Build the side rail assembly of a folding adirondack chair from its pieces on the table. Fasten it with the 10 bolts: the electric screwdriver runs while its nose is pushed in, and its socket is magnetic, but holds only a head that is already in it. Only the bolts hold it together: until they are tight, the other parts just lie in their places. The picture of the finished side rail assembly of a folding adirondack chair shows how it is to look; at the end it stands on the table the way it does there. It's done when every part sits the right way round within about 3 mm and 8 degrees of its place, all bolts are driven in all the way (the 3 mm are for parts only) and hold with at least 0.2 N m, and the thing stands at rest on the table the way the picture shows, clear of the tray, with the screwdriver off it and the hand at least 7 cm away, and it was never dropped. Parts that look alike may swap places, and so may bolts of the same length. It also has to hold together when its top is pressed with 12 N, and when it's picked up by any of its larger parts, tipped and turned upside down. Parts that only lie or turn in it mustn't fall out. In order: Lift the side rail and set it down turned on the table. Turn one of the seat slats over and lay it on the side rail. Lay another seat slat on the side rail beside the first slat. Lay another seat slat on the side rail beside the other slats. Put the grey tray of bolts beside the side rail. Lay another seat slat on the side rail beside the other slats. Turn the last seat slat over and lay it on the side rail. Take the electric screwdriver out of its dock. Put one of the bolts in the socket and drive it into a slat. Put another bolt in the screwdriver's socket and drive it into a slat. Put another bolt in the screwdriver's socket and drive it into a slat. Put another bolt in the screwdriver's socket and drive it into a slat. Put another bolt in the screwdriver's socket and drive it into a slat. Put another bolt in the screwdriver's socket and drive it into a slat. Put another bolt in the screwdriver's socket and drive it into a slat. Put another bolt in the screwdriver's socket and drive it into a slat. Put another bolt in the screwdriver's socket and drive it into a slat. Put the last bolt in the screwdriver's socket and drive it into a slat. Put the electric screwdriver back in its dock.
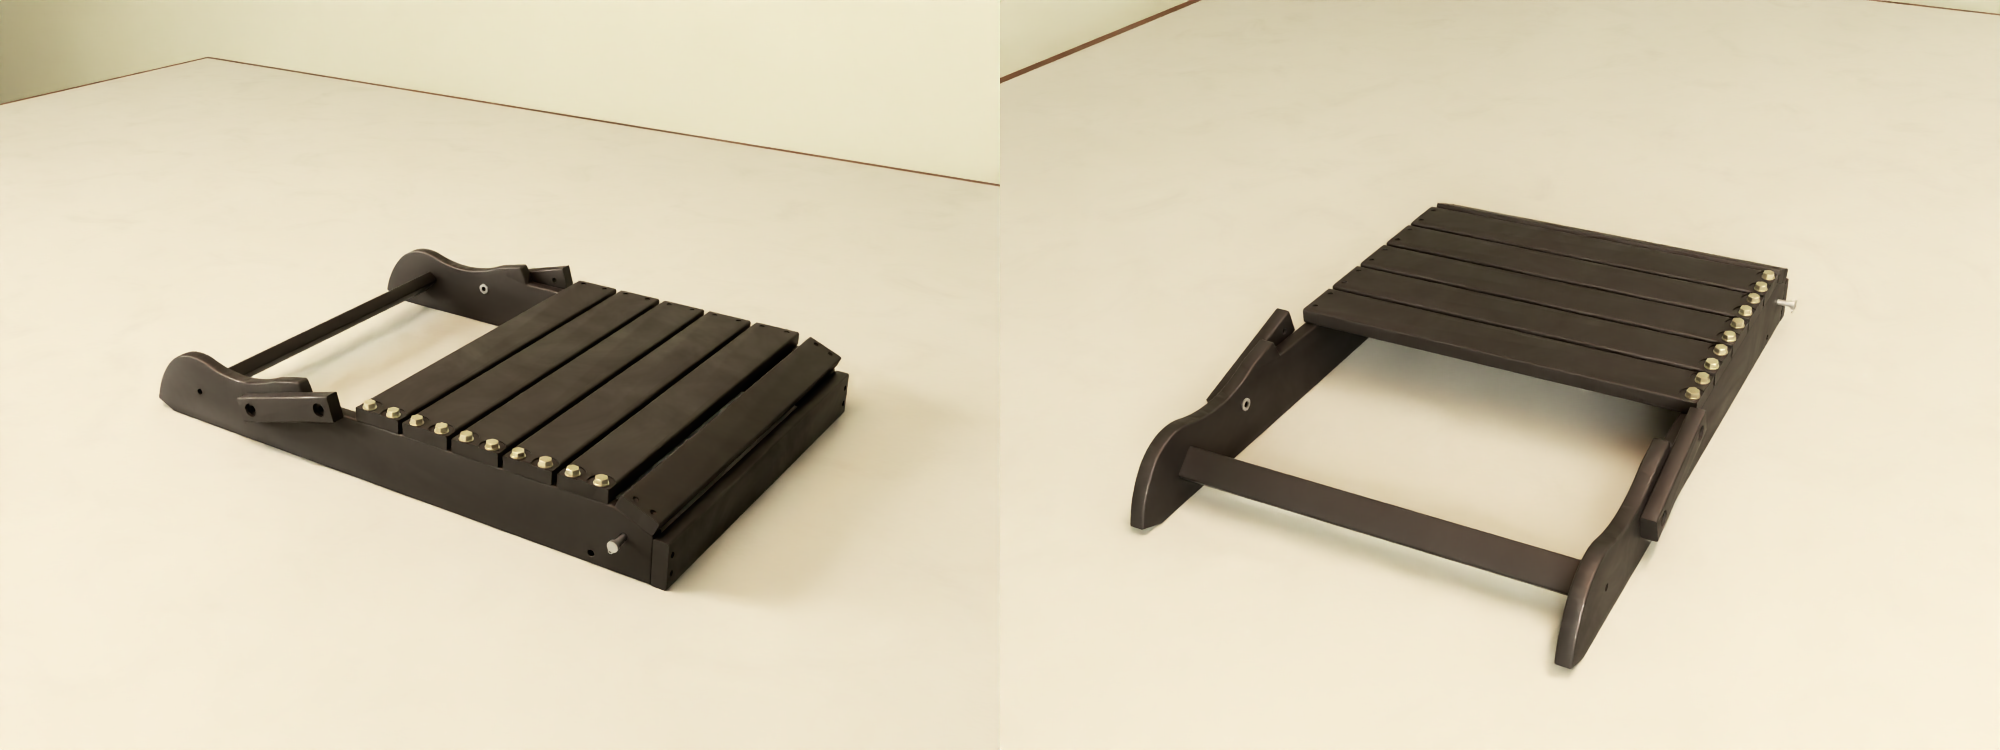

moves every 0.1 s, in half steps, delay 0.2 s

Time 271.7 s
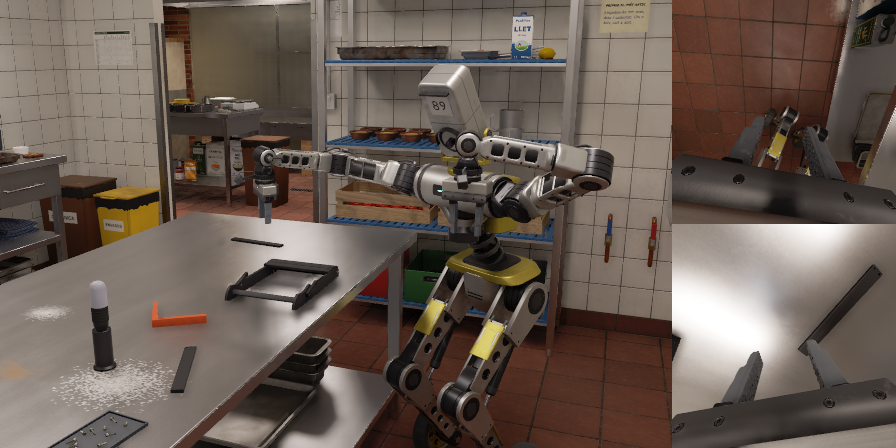C514 R434637810497600507474493596056e500595838 L575608648501600500415501553050e645567637

R455506583495572509500
R460504573495562507500e491488487
R466500558495552507500
R472498543497538506500
R481500530498526504500
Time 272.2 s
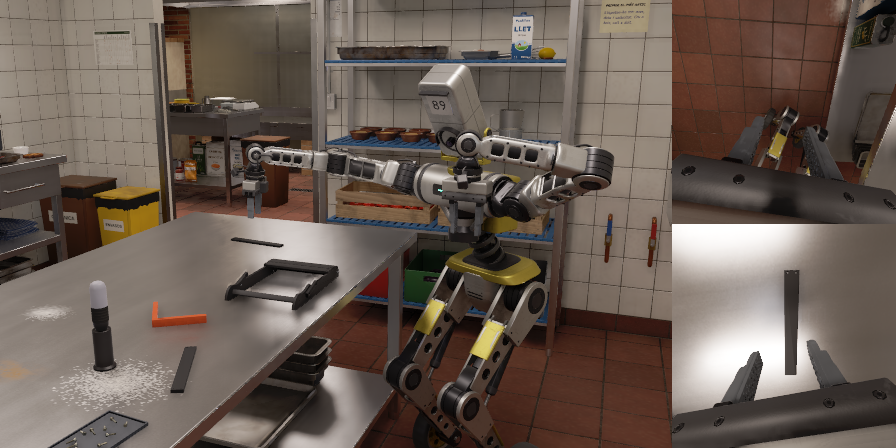C514 R424638831494600504535498594056e498593835 L575608648501600500415501553050e645566637

R488502515500514502500
R494502505500506502500
hold
R500500502500500500500
hold
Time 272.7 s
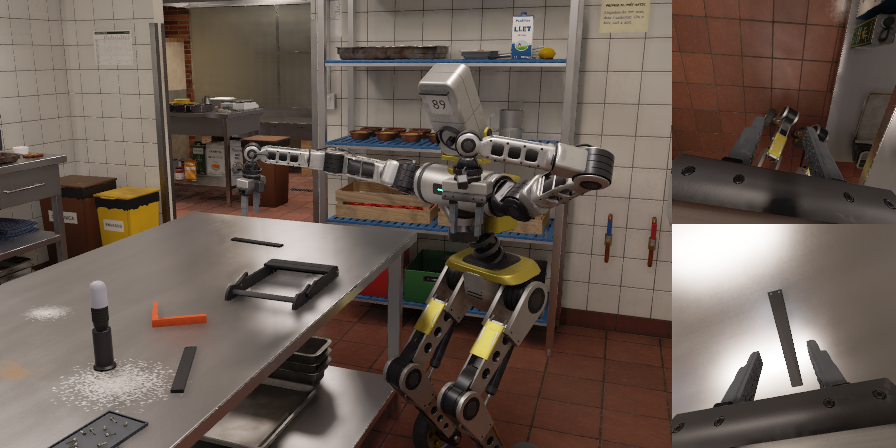C514 R421639835492600504548500588056e497593833 L575608648501600500415501553050e645567637

hold
hold
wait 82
R500500500500500500495
R500506498
R500514498500500500495
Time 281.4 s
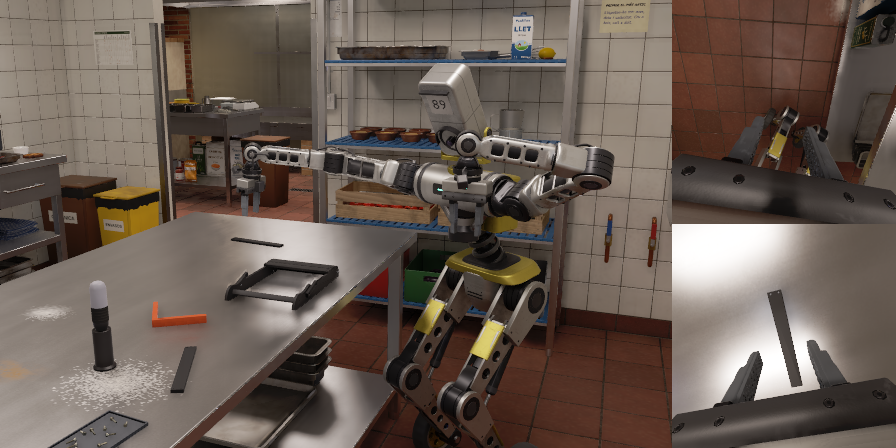C514 R421638835492600504547500588053e497593833 L575608648501600500415501553050e645567637

R498534500
R494552501500500500496
R492568501
R492574499498500502500
R496568500
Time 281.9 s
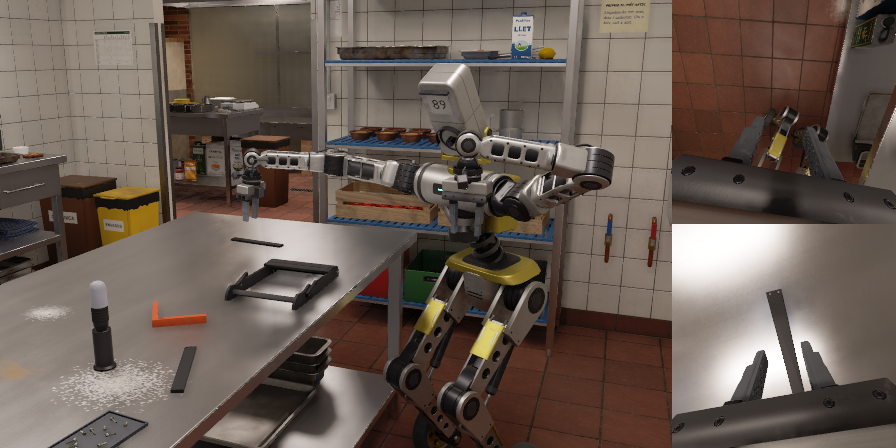C514 R420647835493600504547500588042e496595833 L575608648501600500415501553050e645567637

R498556502
R498540500
R498526500
R500514500
R500508500
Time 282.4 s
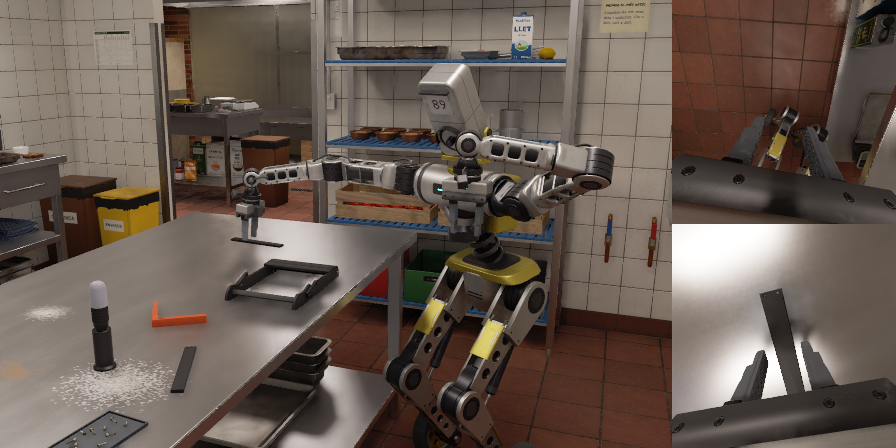C514 R419662835492600503548501588042e495599832 L575608648501600500415501553050e645567637

R500504500
hold
hold
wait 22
R500500500500500500495
hold
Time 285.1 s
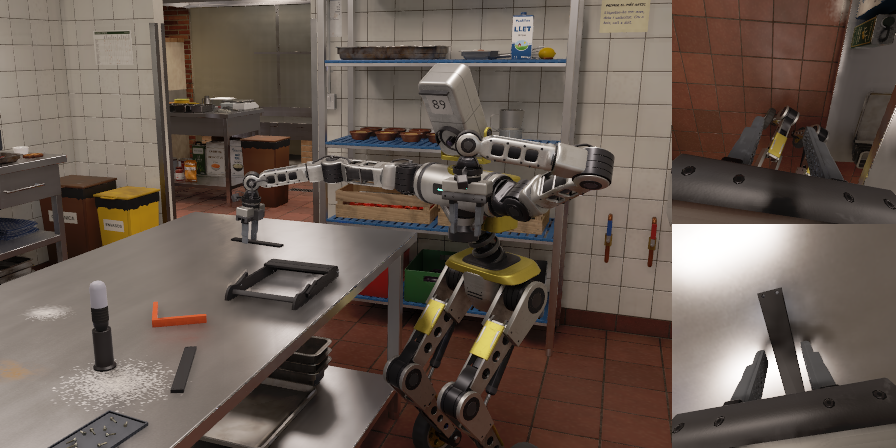C514 R419664835492600503547501588042e495599832 L575608648501600500415501553050e645567637

hold
R500500500500500500495
hold
R500500500500500500495
hold
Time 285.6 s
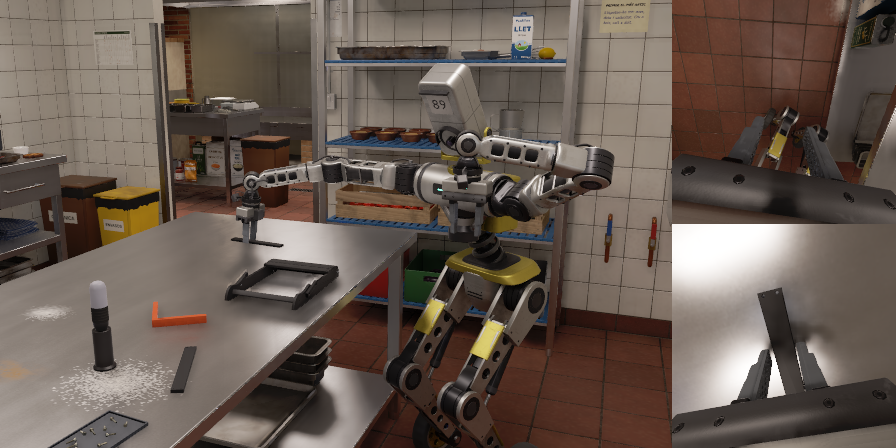C514 R419664835492600503547501588032e495599832 L575608648501600500415501553050e645567637

R500500500500500500495
hold
hold
hold
R500500500500500500495
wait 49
R500494500
R500484500500498500500
R504472498500496500500
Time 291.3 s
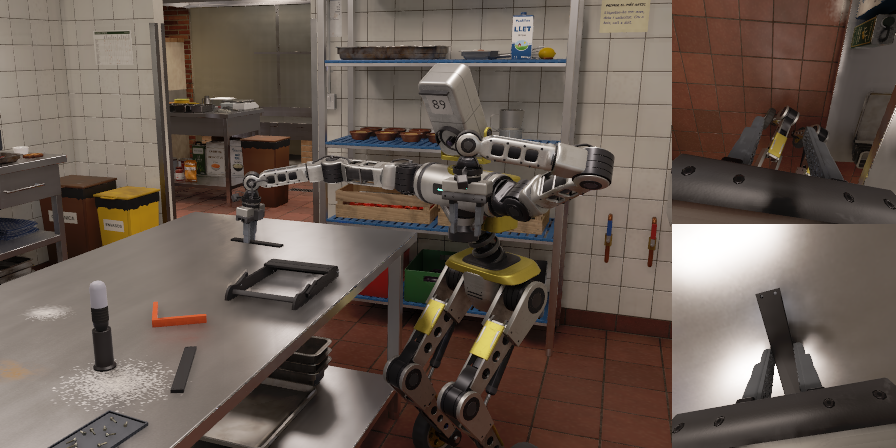C514 R419664835492600503547501588025e495599832 L575608648501600500415501553050e645567637

R507464491502490498500
R512460477504480498500
R516456462504468496500
R525456447505456493500
R531460432505444491500
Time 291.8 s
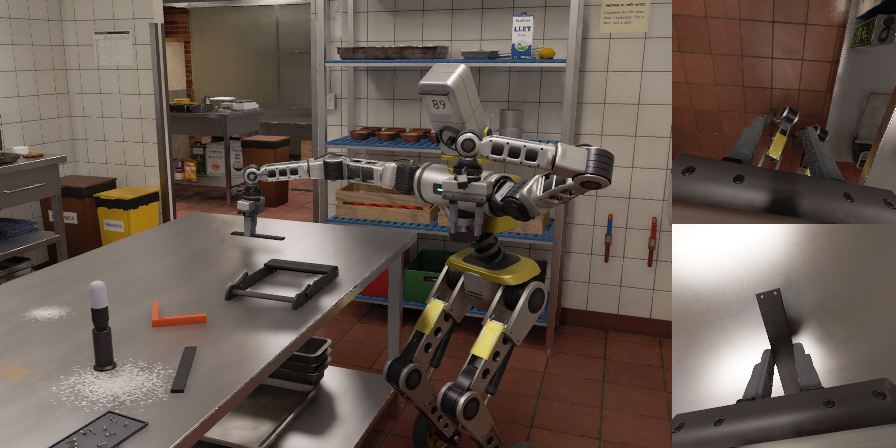C514 R421655832492600504537499593025e497597834 L575608648501600500415501553050e645567637

R537470418507434489500
R543480411507426489500
R544486407505424487500
R542490407505424487500e488488485
R542496405504422485500
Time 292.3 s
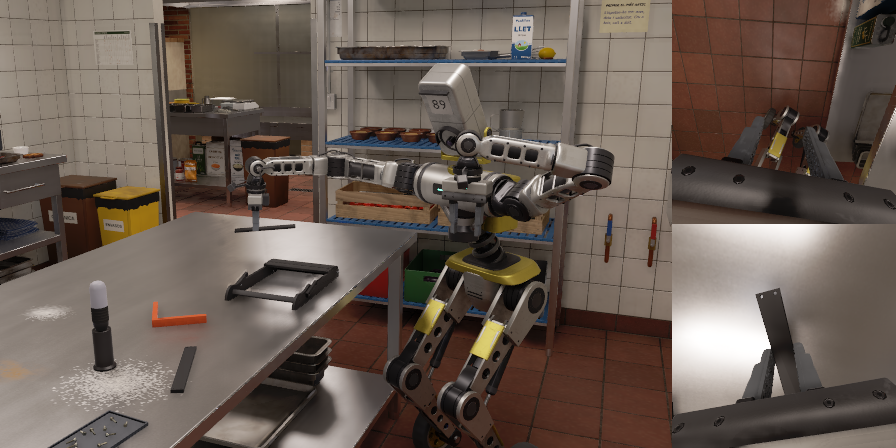C514 R430647812497600507480492598025e498596835 L575608648501600500415501553050e645567637

R544498405502422486500
R544500405502424486500
R544500405501424486500e478486462
R544498407500424484500
R542496407500426484500
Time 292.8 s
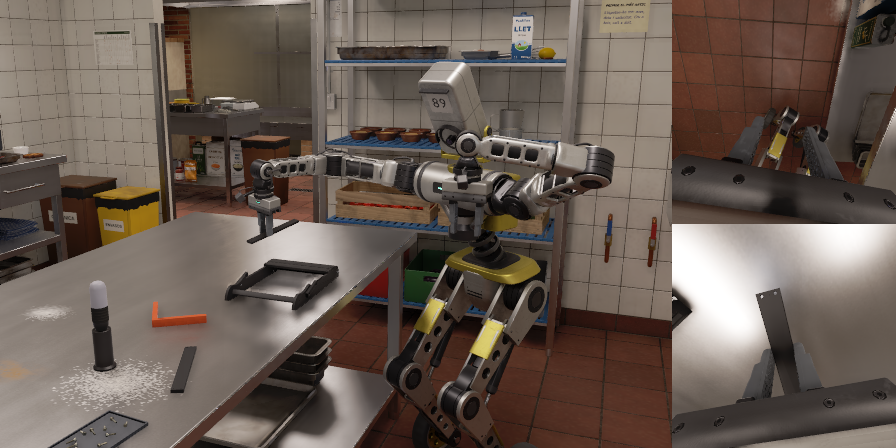C514 R441646787503599511420496560025e493593827 L575608648501600500415501553050e645566637

R544500405498426484500
R546504405498424482500
R544502405498424482500
R542500405496424482500
R543500409494426481500e482490427
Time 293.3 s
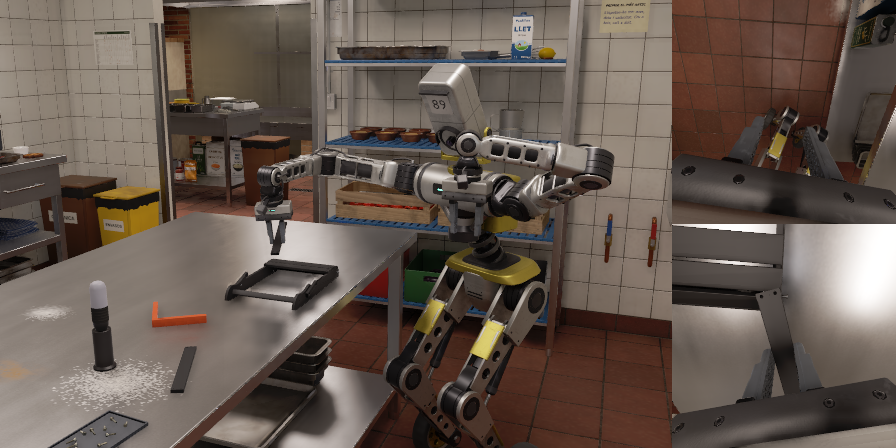C514 R453646761509598515401510494025e486590812 L575608648501600500415501553050e645567637

R545500409494426481500
R545502409494426481500
R543506413494430481500
R536506424494440483500
R529504437495450487500
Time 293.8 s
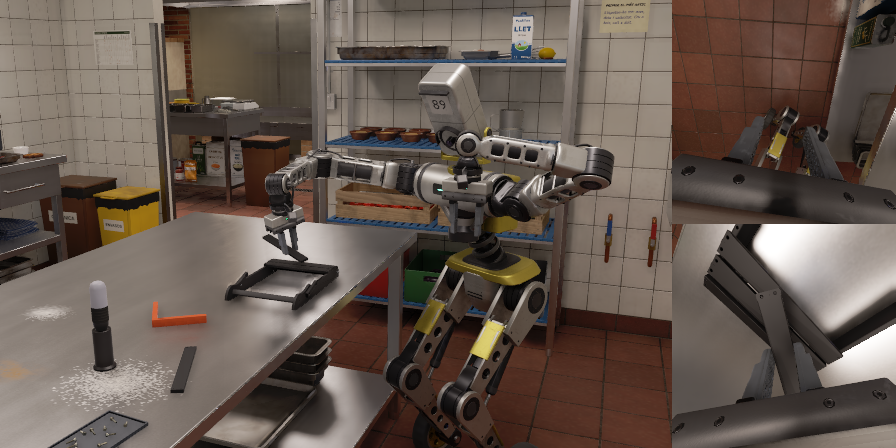C514 R464646737515597519431524432025e482589791 L575608648501600500415501553050e645567637

R521502451495462490500
R514502466495472492500
R506502481498484496500
R503500492
R500500498500500500500
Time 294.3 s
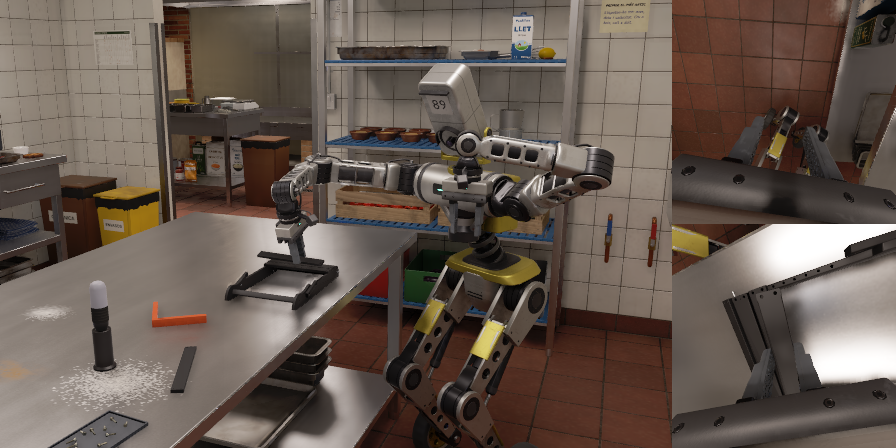C514 R471647723518596521463526411025e482591780 L575608648501600500415501553050e645567637

hold
hold
hold
hold
hold
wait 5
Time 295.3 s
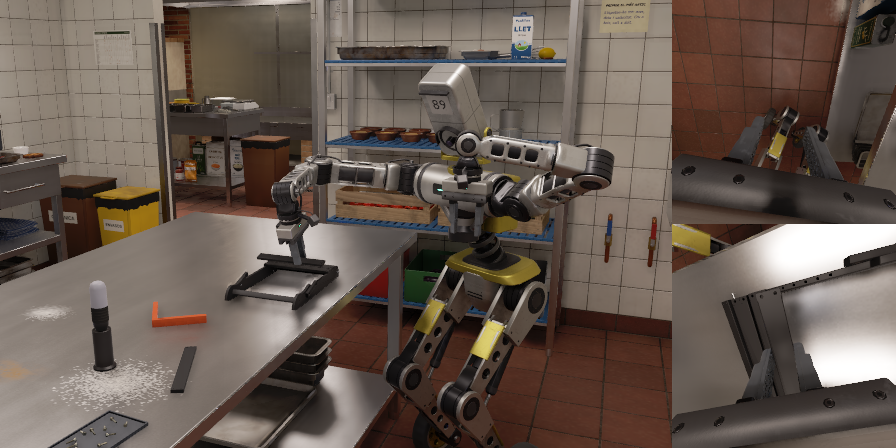C514 R471647722517596521464526410025e482591780 L575608648501600500415501553050e645567637

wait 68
R502504500
R504512498
R504520498
R506522497
R506522497
R504520498
R500516500
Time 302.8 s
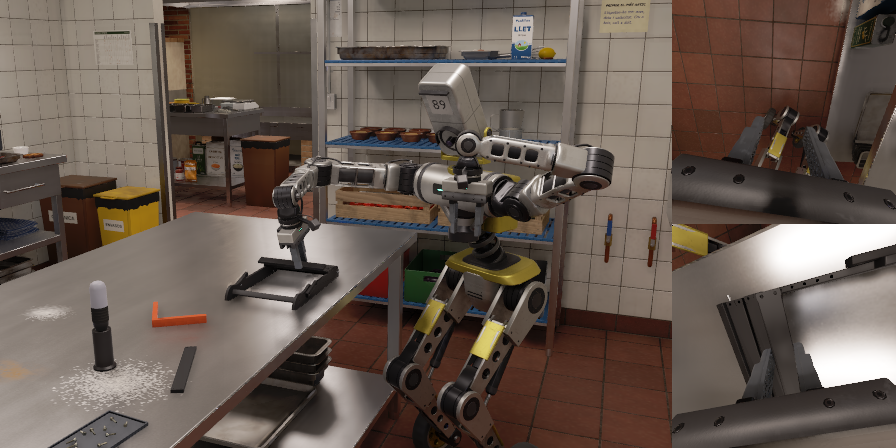C514 R472652722518596521464526410025e482593779 L575608648501600500415501553050e645567637

R500512500
hold
R500504500
hold
hold
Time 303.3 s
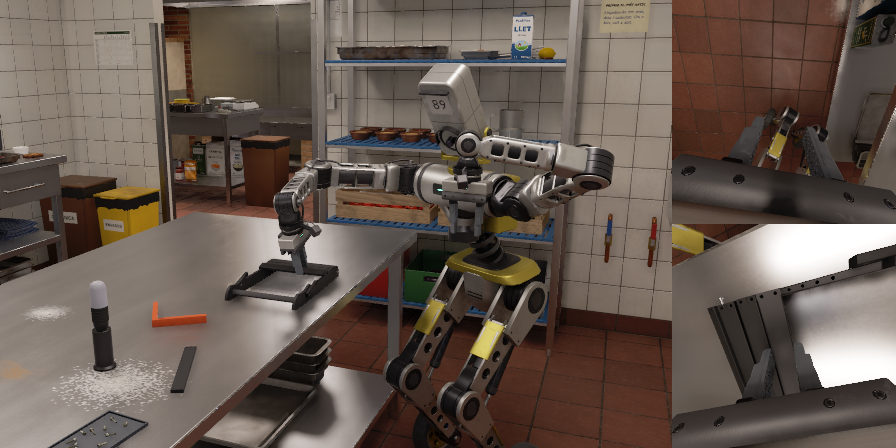C514 R472655722518596521464526410025e482594779 L575608648501600500415501553050e645567637

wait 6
R498502500500502500514
R498502500500502500508
hold
hold
hold
R500500500
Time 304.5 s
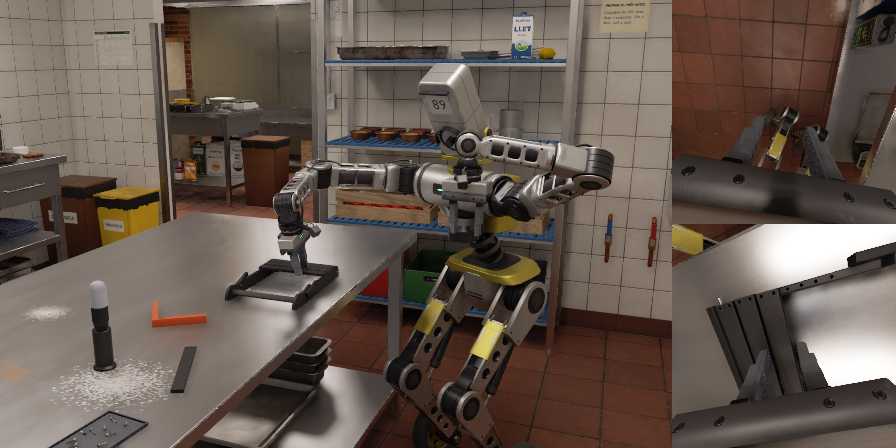C514 R472655722518596521463526411033e482594779 L575608648501600500415501553050e645567637

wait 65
R500494500
R500488500
R500476502500502502500
R496466504500506502540
R489454509500518504540e501472512
R481450514501530508540
R474452519503542512537
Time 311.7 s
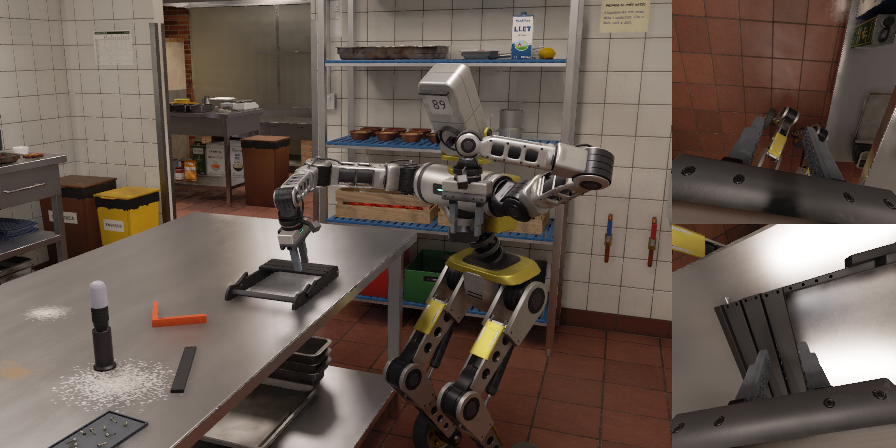C514 R471649722517596520460526412066e482591781 L575608648501600500415501553050e645567637

R467458526503554514500
R457470531504566516500
R451480533502574518500
R448492536502578518500
R446496536502580516500
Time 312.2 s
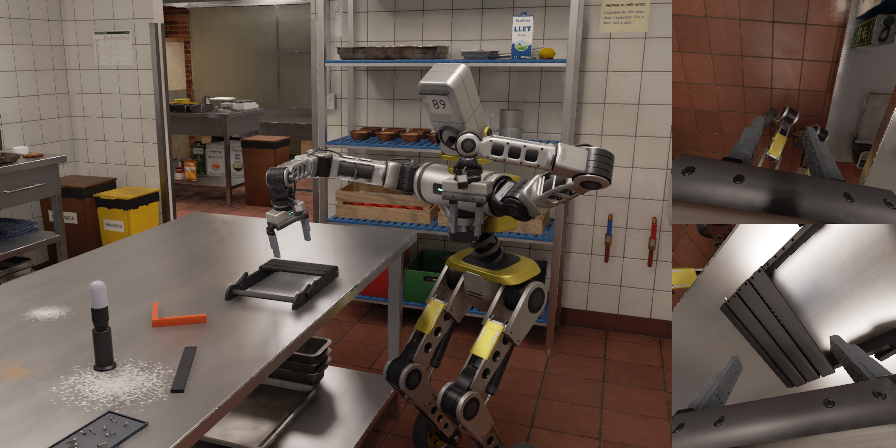C514 R462638729514598515421520442110e482586788 L575608648501600500415501553050e645567637

R443500534501580514500
R441500534501580514500
R444502536499580514500e502494522
R446504538498580514500
R448506538497578512500
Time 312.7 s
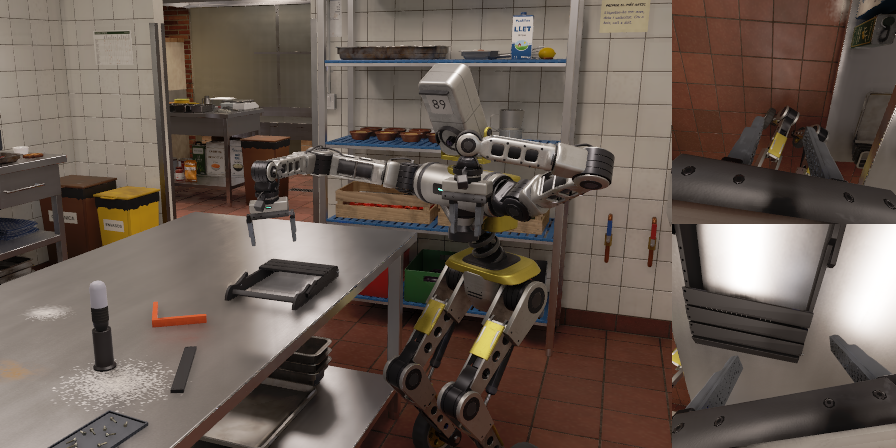C514 R447638738509599508401508511110e483585795 L575608648501600500415501553050e645567637

R449508536497576510500
R455508531497568508500
R463508526497558506500
R470506519496544504500
R477506514498530504500
